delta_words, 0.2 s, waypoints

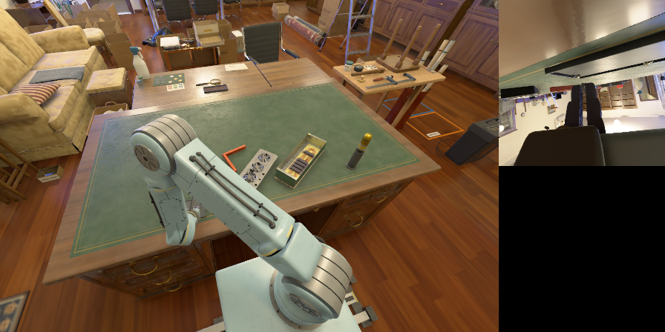R -212 726 390, -1 67 74, -100 0 -1, 5. Base. Camera 1523, 0 76 65, 100 0 0

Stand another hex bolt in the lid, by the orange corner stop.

R right 80 up 30 away 90 tipnear 14 cw 22 tipleft 3 close 5 B500500500
